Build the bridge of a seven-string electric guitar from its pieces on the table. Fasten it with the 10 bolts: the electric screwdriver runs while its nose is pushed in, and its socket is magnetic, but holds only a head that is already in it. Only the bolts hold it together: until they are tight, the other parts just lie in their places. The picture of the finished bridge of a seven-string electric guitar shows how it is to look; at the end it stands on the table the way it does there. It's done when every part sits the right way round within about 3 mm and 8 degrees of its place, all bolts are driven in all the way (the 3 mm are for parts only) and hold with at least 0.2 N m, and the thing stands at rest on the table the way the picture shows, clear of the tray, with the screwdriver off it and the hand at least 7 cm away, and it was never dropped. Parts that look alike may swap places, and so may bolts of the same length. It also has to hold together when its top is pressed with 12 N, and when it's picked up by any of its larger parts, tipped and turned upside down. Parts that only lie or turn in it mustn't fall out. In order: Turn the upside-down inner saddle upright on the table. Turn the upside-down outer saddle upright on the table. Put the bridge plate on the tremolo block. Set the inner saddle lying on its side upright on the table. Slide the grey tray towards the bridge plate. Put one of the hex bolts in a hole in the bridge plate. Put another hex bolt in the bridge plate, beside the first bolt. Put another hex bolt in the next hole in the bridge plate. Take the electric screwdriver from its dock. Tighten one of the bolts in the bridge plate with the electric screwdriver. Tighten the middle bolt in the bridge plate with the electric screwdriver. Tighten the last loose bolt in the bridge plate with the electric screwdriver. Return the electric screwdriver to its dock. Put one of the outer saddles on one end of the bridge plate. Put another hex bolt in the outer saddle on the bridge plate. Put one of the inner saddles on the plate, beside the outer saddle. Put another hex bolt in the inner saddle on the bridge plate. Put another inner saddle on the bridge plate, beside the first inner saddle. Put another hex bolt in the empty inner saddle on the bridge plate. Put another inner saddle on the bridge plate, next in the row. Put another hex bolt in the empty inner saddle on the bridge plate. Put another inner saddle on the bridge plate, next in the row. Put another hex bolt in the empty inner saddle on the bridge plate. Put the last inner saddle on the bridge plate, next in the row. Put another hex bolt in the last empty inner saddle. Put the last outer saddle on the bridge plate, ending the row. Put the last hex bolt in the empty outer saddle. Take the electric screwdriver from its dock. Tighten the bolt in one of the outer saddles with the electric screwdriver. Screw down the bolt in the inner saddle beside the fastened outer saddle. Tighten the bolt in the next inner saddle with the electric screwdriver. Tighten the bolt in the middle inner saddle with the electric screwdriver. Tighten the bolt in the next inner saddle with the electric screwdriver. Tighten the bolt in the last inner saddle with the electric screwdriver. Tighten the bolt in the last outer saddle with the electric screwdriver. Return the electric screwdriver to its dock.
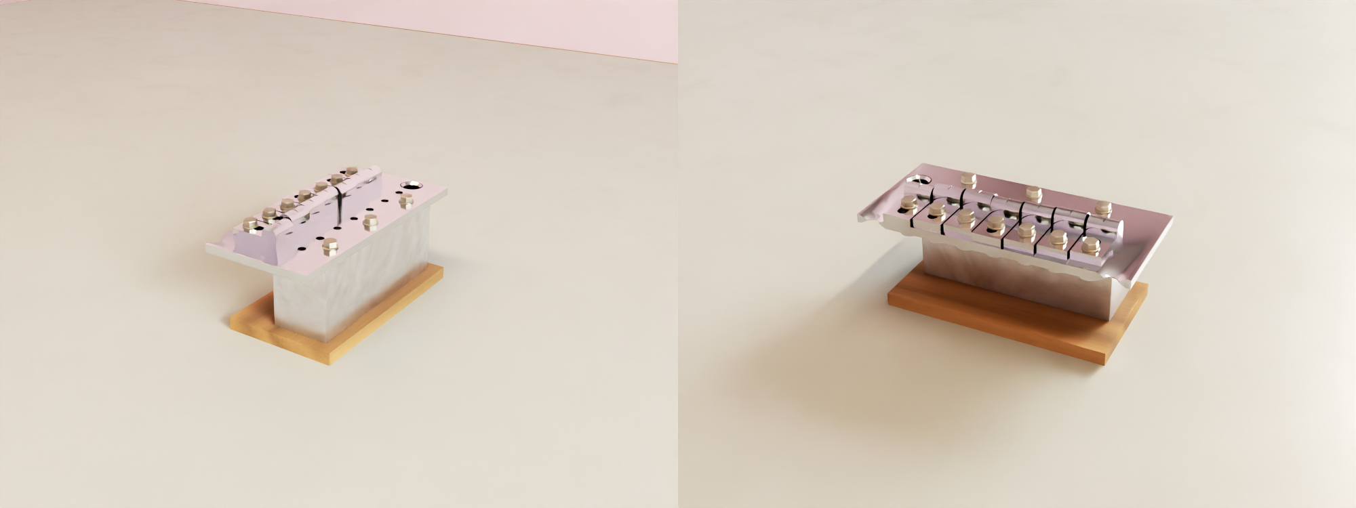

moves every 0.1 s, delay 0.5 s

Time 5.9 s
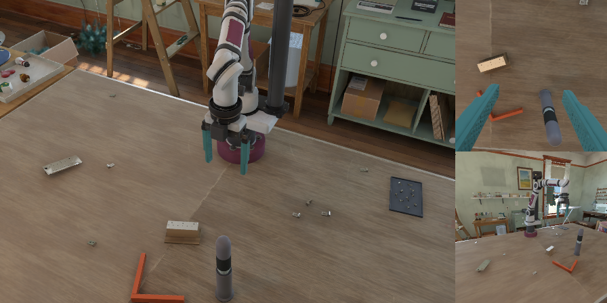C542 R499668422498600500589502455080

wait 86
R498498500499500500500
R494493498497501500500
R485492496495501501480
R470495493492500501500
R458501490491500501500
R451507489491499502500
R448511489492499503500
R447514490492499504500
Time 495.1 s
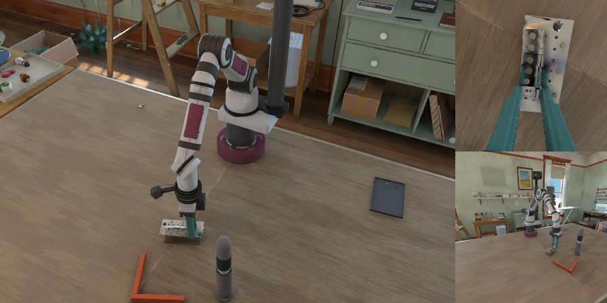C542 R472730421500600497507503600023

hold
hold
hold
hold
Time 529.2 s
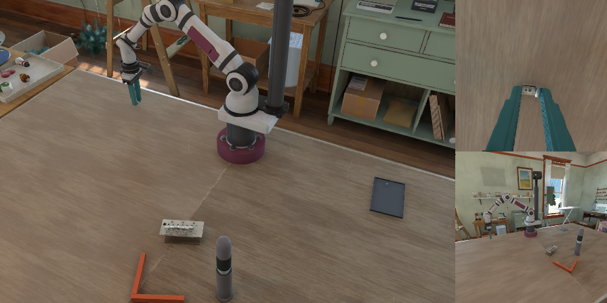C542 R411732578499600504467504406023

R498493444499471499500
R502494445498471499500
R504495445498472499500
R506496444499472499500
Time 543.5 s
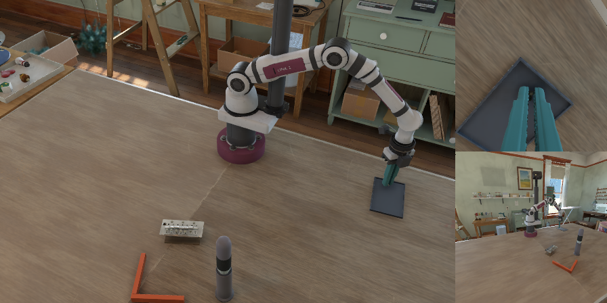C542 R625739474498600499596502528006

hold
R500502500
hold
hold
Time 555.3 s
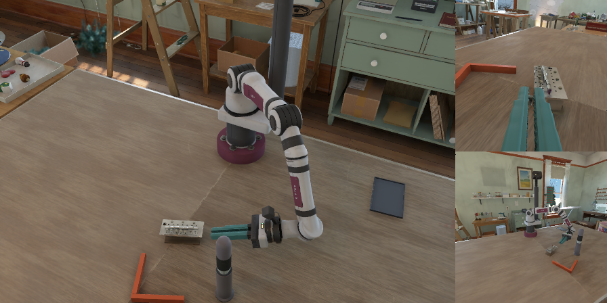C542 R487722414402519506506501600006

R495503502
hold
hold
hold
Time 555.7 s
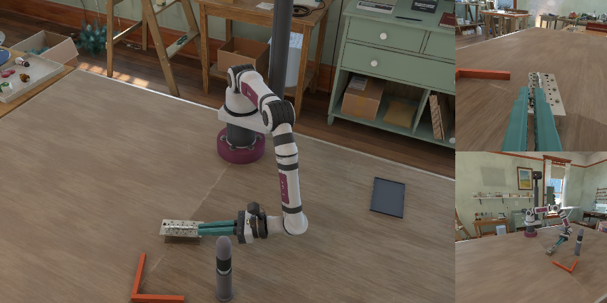C542 R479722417402519506506501600006

hold
R500501500
R500503500
R500504500
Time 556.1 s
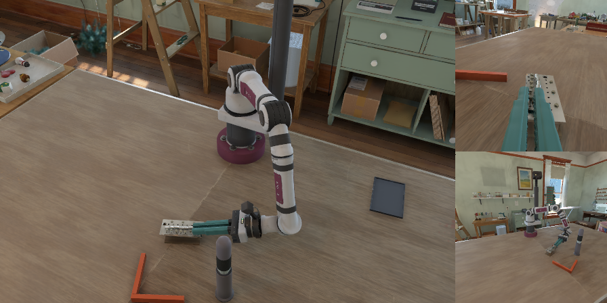C542 R475723419402519506506501600006

hold
R500501500
hold
hold
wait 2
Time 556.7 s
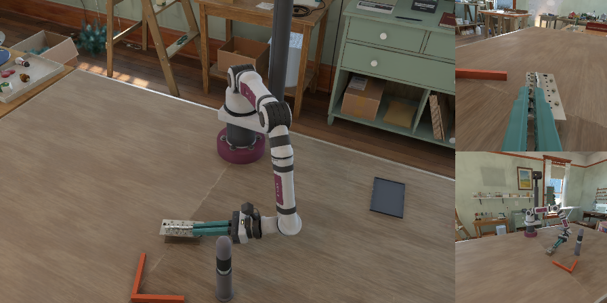C542 R475724419402519506507501600006

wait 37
R500500500500500500515
R500500500500500500505
hold
hold
hold
R501495500
R501489500
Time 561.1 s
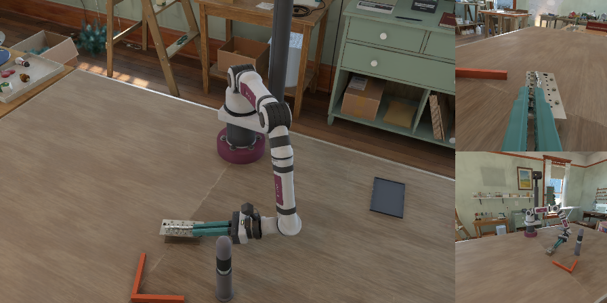C542 R475724419402519506506501600006

R502478500
R504468501499499500540
R510460504500496499540
R516457505503493498540
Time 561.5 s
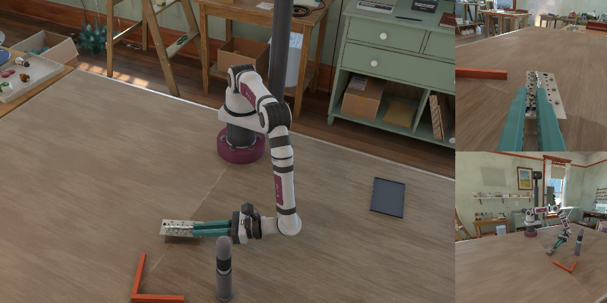C542 R475724419402519506506501600011

R523458502506489496540
R529461498508485494536
R533468487507484493500
R535476473504484491500
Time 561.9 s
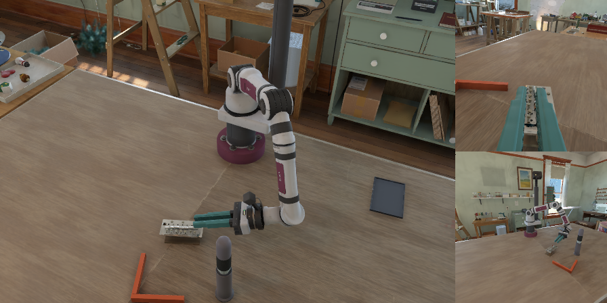C542 R477715419402520505505501600011

R533485461501487491500
R530490454499489492500
R524497453498491493500
R520503455497493494500
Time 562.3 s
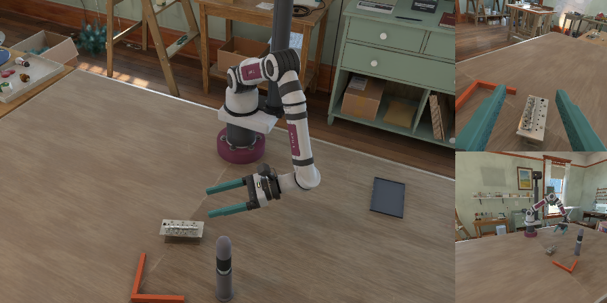C542 R486697419404527490488494599063

R516508461497494496500
R512511469497495497500
R508511479
R505510489
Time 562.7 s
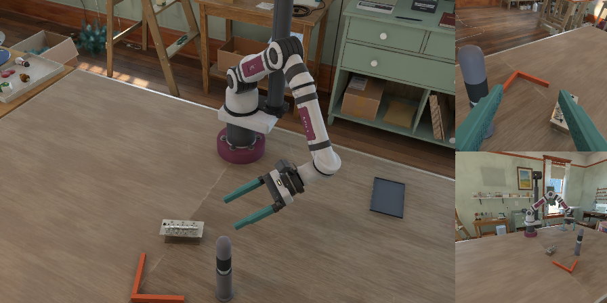C542 R499690404412539473468494595070

R502506495
R501503498
hold
hold
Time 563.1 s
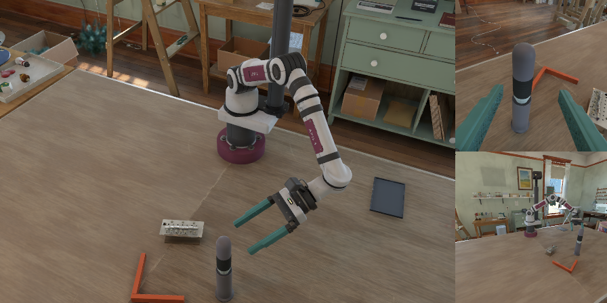C542 R506692388417543465461500592070

hold
hold
hold
hold
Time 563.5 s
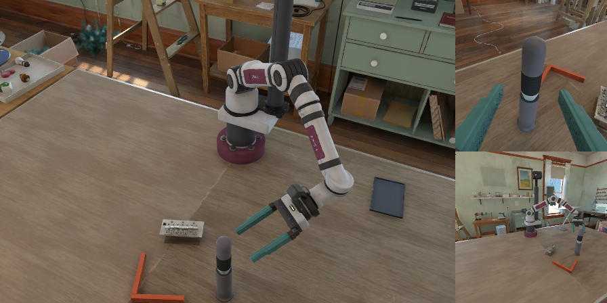C542 R508695385418543464460501592070

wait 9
R497502499
R493505497
R485508494
R478511491
R474513489
R474514488500499500480
R477513490
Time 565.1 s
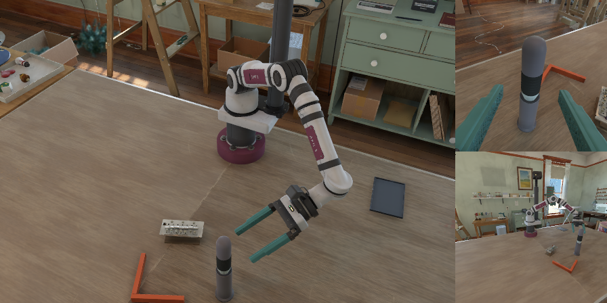C542 R507695385418543463460501592070

R481510492
R487506494
R492504496
hold
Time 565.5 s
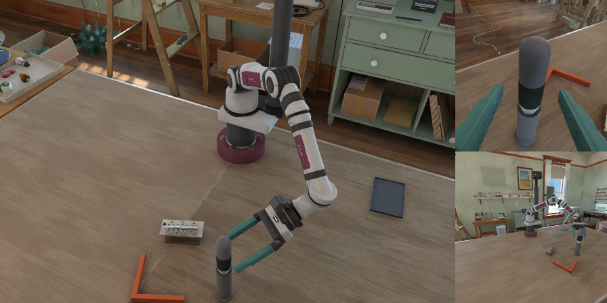C542 R497701380418543464460501592070

hold
hold
R500500500500500500460
R500500500500500500460
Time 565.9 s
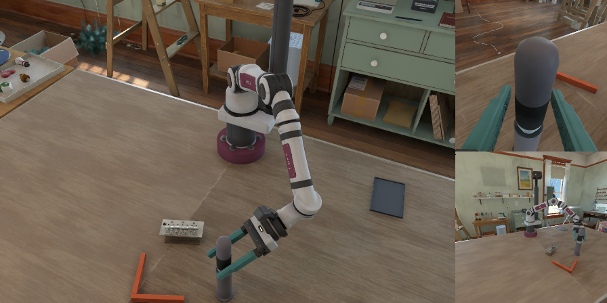C542 R490704377418543463459501591050

R500500500500500500460
R500500500500500500460
R500500500500500500466
hold
hold
